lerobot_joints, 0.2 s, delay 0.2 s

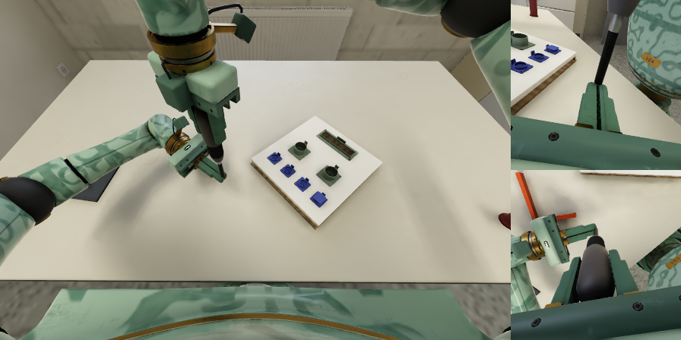R joints 121 0 -89 92 -106 109 -87, 402 79 273, 0 0 -100, -58 -82 0, 34. L joints 60 39 -68 83 -71 100 -129, 408 89 104, -56 -80 -19, -82 57 1, 2. Torso joints 252. Base. Head 0 58. Camera 172 0 512, 53 0 -85, 0 -100 0
{"right_j1.pos": 120.7, "right_j2.pos": -0.4, "right_j3.pos": -89.3, "right_j4.pos": 91.9, "right_j5.pos": -105.7, "right_j6.pos": 108.9, "right_j7.pos": -87.4, "right_grip.pos": 31, "left_j1.pos": 60.0, "left_j2.pos": 39.1, "left_j3.pos": -68.0, "left_j4.pos": 82.6, "left_j5.pos": -70.9, "left_j6.pos": 100.5, "left_j7.pos": -129.5, "left_grip.pos": 2, "t1.pos": 252.4, "forward.pos": 0.0, "left.pos": 0.0, "turn_left.pos": 0.0, "pan.pos": 0.0, "tilt.pos": 58.0}

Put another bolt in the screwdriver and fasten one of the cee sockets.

{"right_j1.pos": 120.1, "right_j2.pos": -0.3, "right_j3.pos": -89.5, "right_j4.pos": 92.5, "right_j5.pos": -106.0, "right_j6.pos": 108.3, "right_j7.pos": -86.8, "right_grip.pos": 0, "left_j1.pos": 59.9, "left_j2.pos": 39.1, "left_j3.pos": -67.9, "left_j4.pos": 82.8, "left_j5.pos": -70.7, "left_j6.pos": 100.4, "left_j7.pos": -129.5, "left_grip.pos": 0, "t1.pos": 252.5, "forward.pos": 0.1, "left.pos": 0.1, "turn_left.pos": 0.0, "pan.pos": 0.0, "tilt.pos": 58.0}
